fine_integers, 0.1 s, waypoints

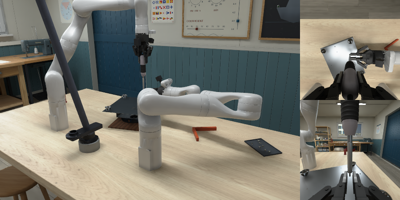R 431 -22 187, 0 100 -9, 100 0 0, 12. L 430 -1 373, 0 0 -100, 0 -100 0, 31. Camera -679 -907 599, 75 58 -31, 61 -79 -2
43079,-2218,18692,-12760,-12753,-11705,1199,43040,-103,37295,-31414,3,64,3115

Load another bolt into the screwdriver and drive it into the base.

43076,-2514,18695,-12737,-12744,-11714,1200,42847,22,39413,-31469,6,55,2134
